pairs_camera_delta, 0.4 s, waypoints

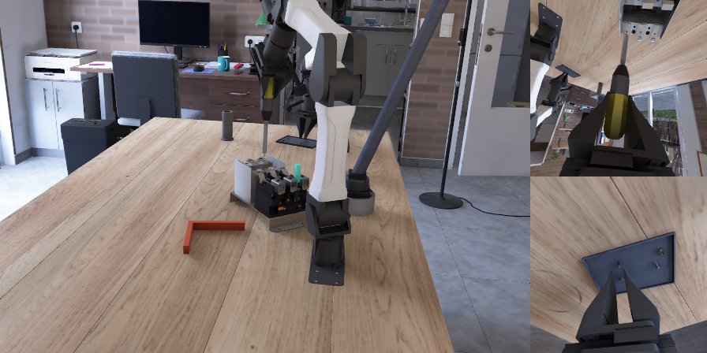R 137 -148 1980, -2 95 32, -83 -19 52, 16. L 10 -205 1356, -26 53 80, -93 9 -37, 30. Camera 1302, 3 -94 -33

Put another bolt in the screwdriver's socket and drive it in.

R: position x=+0 y=+1 z=+3 grip=+1 | L: position x=+0 y=+0 z=+0 rotation rx=+0.7 ry=+0.0 rz=+0.2 grip=-10
